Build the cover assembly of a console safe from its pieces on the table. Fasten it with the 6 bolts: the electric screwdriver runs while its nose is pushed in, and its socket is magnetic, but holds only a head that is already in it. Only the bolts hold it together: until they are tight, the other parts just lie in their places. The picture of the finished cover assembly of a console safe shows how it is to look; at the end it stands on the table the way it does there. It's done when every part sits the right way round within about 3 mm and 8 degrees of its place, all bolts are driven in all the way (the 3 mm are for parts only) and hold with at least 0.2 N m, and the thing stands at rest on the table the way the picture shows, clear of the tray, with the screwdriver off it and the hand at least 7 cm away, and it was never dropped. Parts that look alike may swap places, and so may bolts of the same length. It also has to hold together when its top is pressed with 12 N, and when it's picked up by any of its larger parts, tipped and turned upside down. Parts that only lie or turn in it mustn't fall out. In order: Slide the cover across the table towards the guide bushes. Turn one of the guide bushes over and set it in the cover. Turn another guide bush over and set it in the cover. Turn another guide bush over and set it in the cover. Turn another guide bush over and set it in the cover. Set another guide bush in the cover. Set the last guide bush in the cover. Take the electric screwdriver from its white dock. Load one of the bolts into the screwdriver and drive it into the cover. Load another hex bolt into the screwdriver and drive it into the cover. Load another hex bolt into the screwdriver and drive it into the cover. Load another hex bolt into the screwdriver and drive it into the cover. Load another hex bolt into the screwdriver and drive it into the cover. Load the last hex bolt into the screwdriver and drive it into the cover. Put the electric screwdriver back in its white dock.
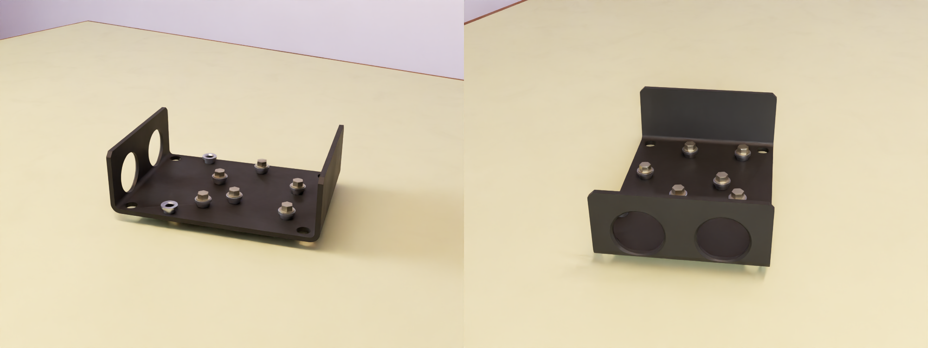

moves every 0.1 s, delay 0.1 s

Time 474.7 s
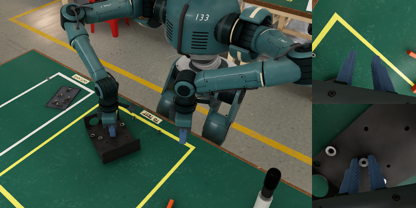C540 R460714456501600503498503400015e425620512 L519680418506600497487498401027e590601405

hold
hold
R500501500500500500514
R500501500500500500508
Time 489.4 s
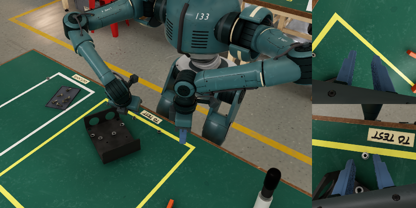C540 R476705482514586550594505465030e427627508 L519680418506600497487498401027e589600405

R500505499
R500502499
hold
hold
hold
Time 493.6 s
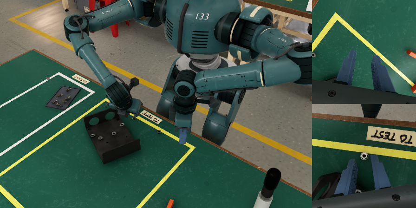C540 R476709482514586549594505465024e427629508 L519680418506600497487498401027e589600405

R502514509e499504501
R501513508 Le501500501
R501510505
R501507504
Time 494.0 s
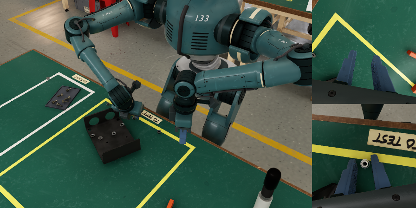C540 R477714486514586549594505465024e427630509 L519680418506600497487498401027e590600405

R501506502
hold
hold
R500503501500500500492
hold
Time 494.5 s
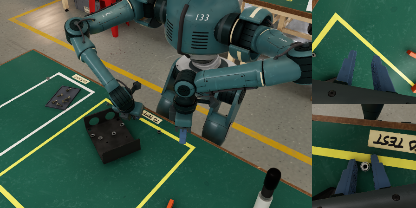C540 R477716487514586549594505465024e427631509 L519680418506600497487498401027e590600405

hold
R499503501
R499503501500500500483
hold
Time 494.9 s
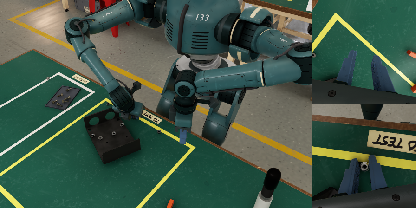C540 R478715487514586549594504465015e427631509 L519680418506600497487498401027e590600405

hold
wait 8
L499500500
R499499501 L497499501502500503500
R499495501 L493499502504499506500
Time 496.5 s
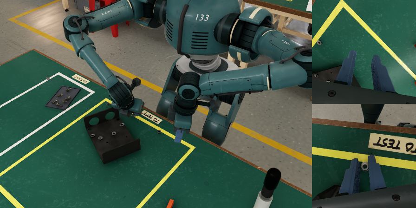C540 R477709487514586549594504465015e425626510 L513679420489599510491509401027e596606405

R501469497501501498500 L474493507516495521500
R501472494501502495500 L474492507517495520500
R501476491500504490500 L475492506517495520500
R500480487500507485500 L476491506517495520500
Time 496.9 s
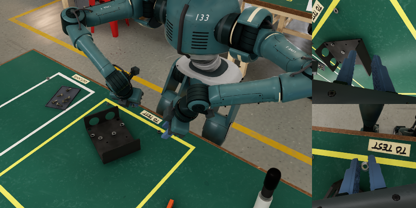C540 R478695485520585549593500463015e424622513 L501676423459586531492530405027e602615405

R500484483500509480500 L476490506518495520500
R500487479500511477500 L475490505518496520500
R501487478500512476500e497515508 L475490505518497519500
R500487478499512476500 L476489505518497519500e496532501
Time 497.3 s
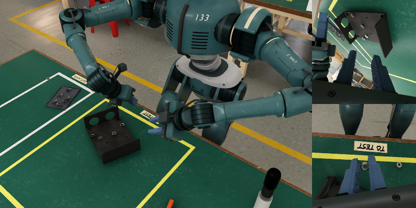C540 R479688477551574544582472450015e422628518 L491672425434559547486551415027e603628405

R500486476498512476500 L477488505519497519500
R499486475499512476500 L478488504519498519500
R499485474499512476500 L481489503517499517500
R498484475499512476500 L485490502514499514500
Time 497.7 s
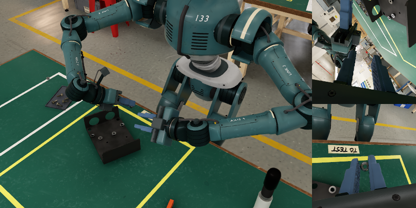C540 R480681465581550531557446438015e422637519 L481667427421524556472567431027e600644407

R497483476499512476500 L489493502510499510500
R496484476499513476500 L493496502507499507500
R496484475498513476500e509520497 L497498501
R497484474498513476500 L499500500
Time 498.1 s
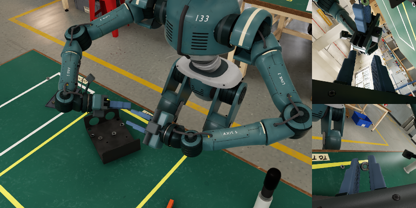C540 R479672454598517513521430432015e426646518 L476664428418506557463572441027e597651409

R497484474499513476500
R495486475499513476500
R494486478499512479500
R495488482499510483500
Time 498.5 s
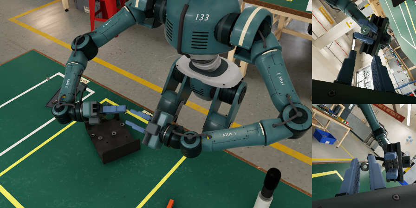C540 R477664442598482494482428433015e431656516 L476664428418506557463572441027e597651409

R496491487499508487500
R497494491500505491500
R498497495500502496500
hold
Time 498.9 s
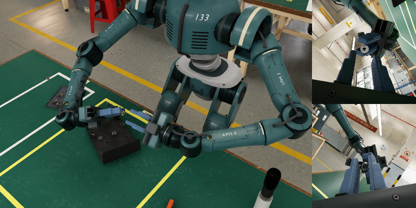C540 R475660437592465484464432436015e434659515 L476664428418506557463572441027e597651409

hold
hold
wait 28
L498500501
L496500503
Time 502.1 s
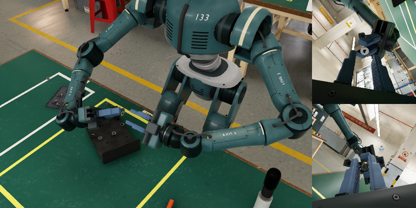C540 R475660436592465485464432436015e434659515 L476664428418506557463572441027e597651409

L494500505
L492501506
L491501506
L491501506
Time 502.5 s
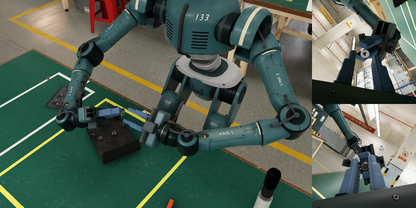C540 R475660436592465485464432436015e434659515 L473664430418506557463572441027e594652409

L493501505
L495501503
L497500502
L498500501
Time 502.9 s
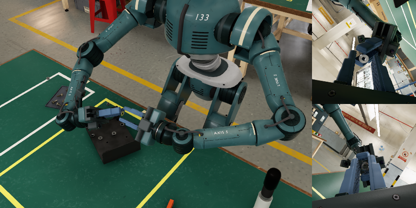C540 R475660436592465485464432436015e434659515 L470665432418506557463572441027e592653409

hold
hold
L500500500500500500473
hold
hold
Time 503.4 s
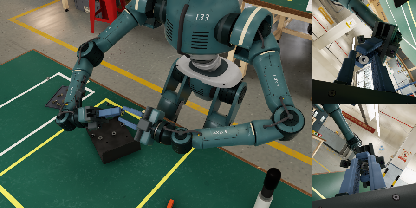C540 R475660436592465485464432436015e434659515 L470665432418506557463572441021e592653409

hold
hold
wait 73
R500500500500500500514
R500500500500500500511
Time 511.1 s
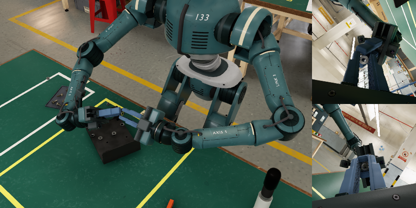C540 R475660436592465485464432436015e434659515 L470665432418506557463572441015e592653409

hold
hold
R499500501 L501500499
R497500502 L503500498
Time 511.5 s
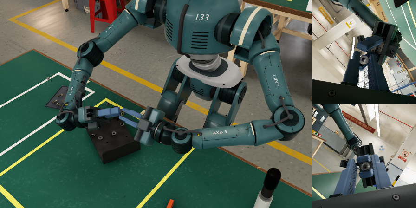C540 R475660437592465485464432436026e434659515 L470665432418506557463572441015e592653409

R493500505 L506500496
R488501509501500501500 L508500494499501500500
R485503514502499504504e489492511 L509502494495501498500
R484505519504498507500 L508505495489501496500
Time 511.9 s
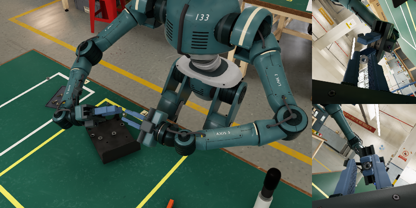C540 R471661440593468484466432435028e431658518 L473665430419508558464570439015e594651408

R486508526508496512500 L504508499483502495500
R488510533511495517500 L499512502478503493500
R489513538513494521500 L495513504474504490500
R488517540515494523500 L493513505472506489500
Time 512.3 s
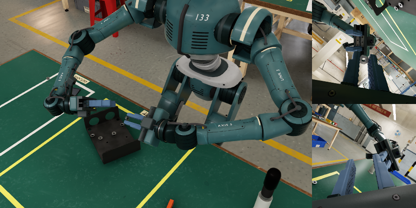C540 R466665454599493488486437423030e422650530 L473669430423534554467551421015e592640404

R487518540516496525500e483468532 L492514504471508489500
R487515540516497525500 L493514503472509489500
R488513541516498525500 L495513503472511488500e465452498
R488514540515499525500e493473531 L495513503473512487500
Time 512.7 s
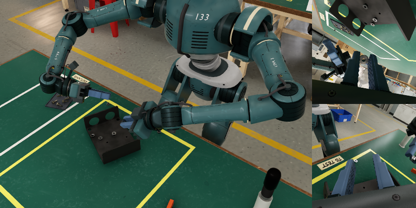C540 R461674472595532496510458410030e416636545 L470675432439567542461521410015e579621402

R486514538514500526500 L495512503474513487500e459459508
R484515538514501526500 L496513502476515486500
R483512539513502526500 L496509502477516485500
R484513541513503525500 L497511504478517484500
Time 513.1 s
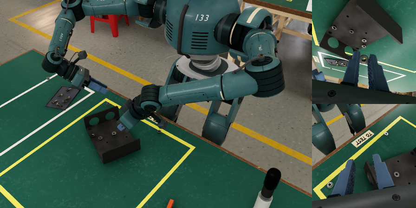C540 R454681488575566504520483403030e415627559 L468680434463590524443498418015e561606406

R485515537511503523500 L496511504480517484500
R486517530509503520500 L496510503482518483500
R490519521506502514500 L496511502484517484500
R494521512504501509500e501499504 L497514501487514486500
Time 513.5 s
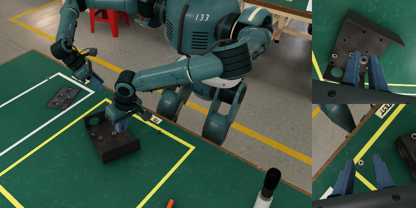C540 R448690502553584511518502402030e417625569 L466685435490599503423495437015e542602416

R498524506 L498518500491510490500
R500526502501500502500 L499521500495506494500
R501526501 L500523500498503497500
R500522500 L500523500499502499500
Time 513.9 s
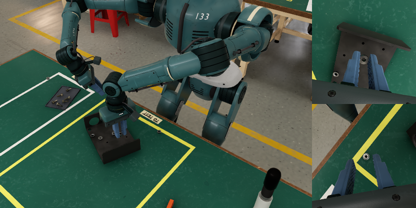C540 R448701504549586513517505402030e416627567 L466694436502600494416498446015e534606421

R500517500 L500523500
R500512500 L499521500500500500500
R501507500 L499517501
R501503500 L501513502
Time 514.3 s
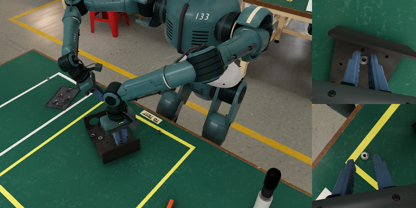C540 R448706504549586513517505402030e416629566 L465703436502600494415499447015e532612421

L501507501
hold
L500500500
hold
hold
L500500500
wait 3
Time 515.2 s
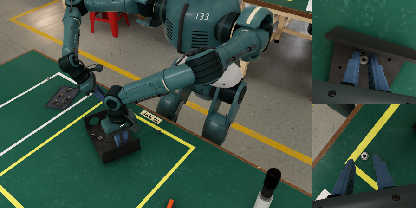C540 R448707504549586513517505402030e416629566 L466705436502600494415498447015e531613421

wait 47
L500501500
L500503500
L500505500
L500506500e497501503
Re499498499 L500507501
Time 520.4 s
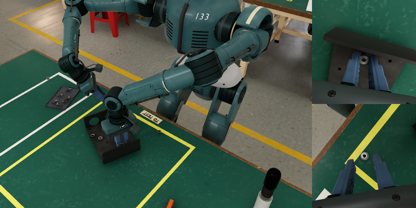C540 R448707503549586513517505402030e416629566 L466707436502600494415499447015e531613422

L500507501
L500507500
L499506500
L499504500
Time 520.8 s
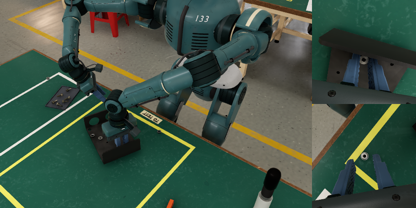C540 R448706504549586513517505402030e416628566 L466710436502600494415498447015e530615422

L500503500
hold
hold
L501501500500500500515
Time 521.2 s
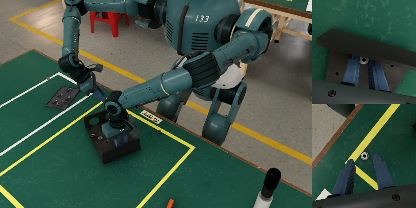C540 R448707504549586513517505402030e416628566 L465710436502600494415498447015e530616422

L501501500500500500508
L500501500
hold
hold
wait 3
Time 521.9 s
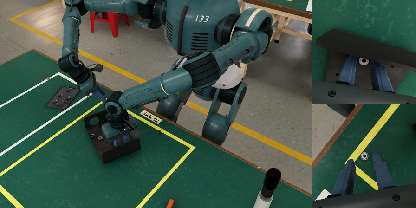C540 R448707504549586513517505402030e416628566 L466711436502600494415498447023e530616422

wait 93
R500500500500500500493
R501502501 L500495500
R503506501 L499490500
R505510502 L499482499
R506513502 L500476499
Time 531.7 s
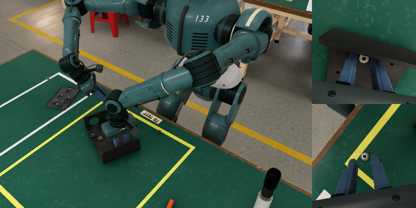C540 R449708504549586513517505402023e416629565 L465708436502600494415498447023e531613422

R507513502 L500470499501499500500
R508513502 L501467499501498501504
R507511501 L501468498504495505500
R505508500 L502472498507492508500
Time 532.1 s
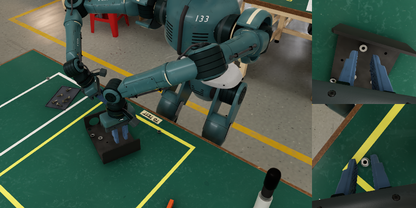C540 R452714505549586513517505402023e416631564 L466695436500600495417497445027e536605419

R503505500 L503479498510489511500
R501503500 L502484499513485514500
L503487499517483516500e540502478
R501502500500500499493 L503488498519483517500
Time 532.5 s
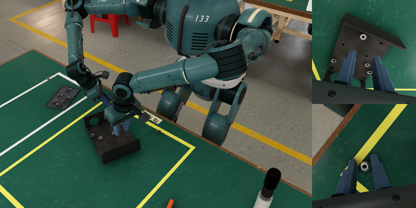C540 R453716505549586513517505402023e416631564 L467685435481598510430494429027e551604411

L503489497520483516500
R501502501500500500478 L504489496521483514500
L504487497523484514500
L504486497524486514500
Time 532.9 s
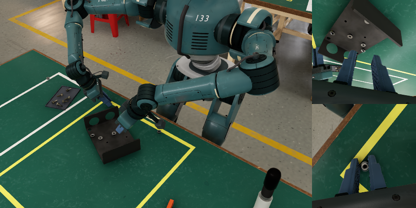C540 R453716505550586512517504402015e416631564 L469680433454584530451504413027e570612403

L505486497525487513500
L506485496526488512500
L506485496526490511500
L505485495527492511500
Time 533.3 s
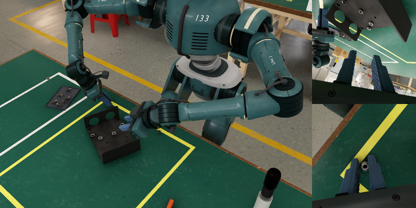C540 R453716505550586512517504402015e416631564 L471673431433558546466531411027e586629402

L505485495528493511500
L506485495528494510500
L507486495526496509500
L506489495523497508500
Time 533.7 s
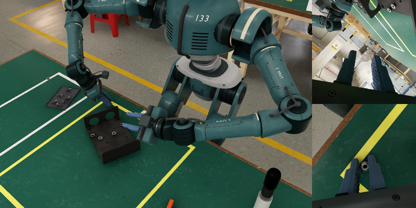C540 R453716505550586512517504402015e416631564 L474667428421525555468559426027e595646406

L504492497517499507500
L502494499511500505500
L501496501505500502500
hold
